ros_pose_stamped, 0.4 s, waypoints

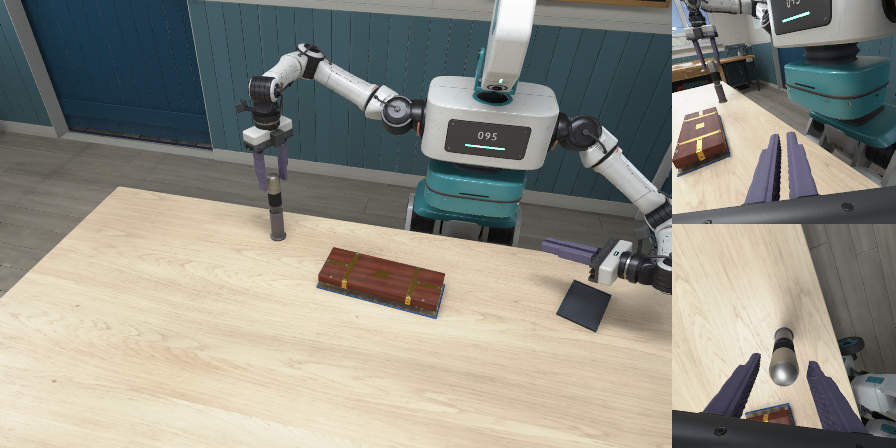R 274 -544 197, 1 2 -100, -87 49 0, 62. L 319 182 144, -50 -83 -25, -86 51 1, 9. Base. Camera 1331 -130 938, -76 -17 -62, -22 97 0
right_pose: {position: {x: 0.2740, y: -0.5444, z: 0.1971}, orientation: {x: -0.504, y: 0.864, z: 0.004, w: 0.010}}
right_gripper: {position: 0.0621}
left_pose: {position: {x: 0.3195, y: 0.1815, z: 0.1440}, orientation: {x: 0.392, y: -0.685, z: 0.302, w: 0.534}}
left_gripper: {position: 0.0091}
base: {forward: 0.0000, left: 0.0000, turn_left: 0.000}

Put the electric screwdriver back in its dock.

right_pose: {position: {x: 0.2733, y: -0.5454, z: 0.2394}, orientation: {x: -0.504, y: 0.864, z: 0.004, w: 0.009}}
left_pose: {position: {x: 0.3196, y: 0.1813, z: 0.1438}, orientation: {x: 0.391, y: -0.686, z: 0.303, w: 0.534}}
left_gripper: {position: 0.0095}
base: {forward: -0.0001, left: 0.0000, turn_left: 0.000}
